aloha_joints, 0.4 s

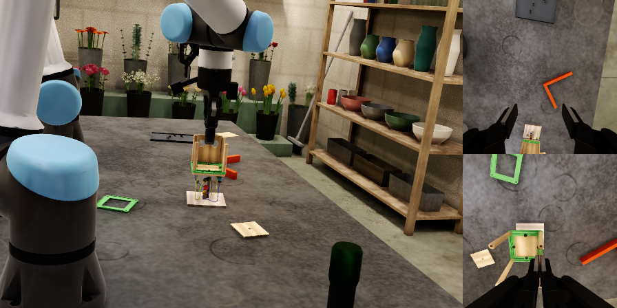R joints 38 11 108 119 90 49, 393 10 153, 1 0 -100, 18 98 0, 1. L joints 1 -15 117 102 90 -90, 430 281 251, 0 1 -100, 100 -1 0, 68. Camera 67 -1169 439, 30 92 -26, 95 -28 10
[0.011, -0.266, 2.048, 1.788, 1.569, -1.565, 0.80, 0.667, 0.192, 1.877, 2.076, 1.579, 0.848, 0.01]

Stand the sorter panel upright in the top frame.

[0.011, -0.266, 2.048, 1.788, 1.569, -1.565, 0.80, 0.666, 0.191, 1.869, 2.064, 1.576, 0.846, 0.00]
